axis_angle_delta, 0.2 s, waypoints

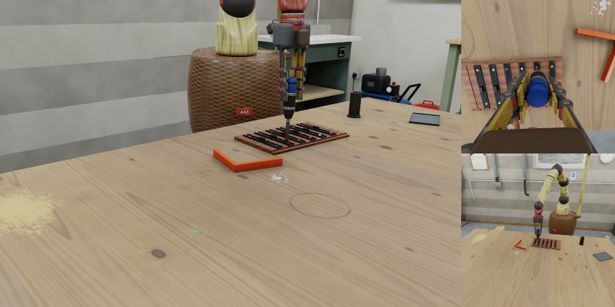R 605 37 157, 3 1 -100, 44 -90 0, 31. Base. Camera 1772 -334 389, -93 17 -32, 17 98 2

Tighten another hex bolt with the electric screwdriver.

position: -0.2 0.1 -0.9; rotation: 0.92 -0.39 -0.01 0.9; gripper: 0.0
base: 0.0 0.0 0.0
